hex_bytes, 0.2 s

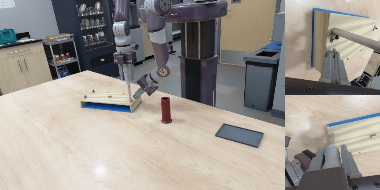R -104 314 979, -1 100 -2, -91 0 40, 36. L -76 430 1025, -67 67 32, -60 -75 29, 2. Base. Camera 487, -4 39 92, 99 10 0

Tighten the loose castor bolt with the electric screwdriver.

807802780800800800FFF800800800800800800FFB800800800
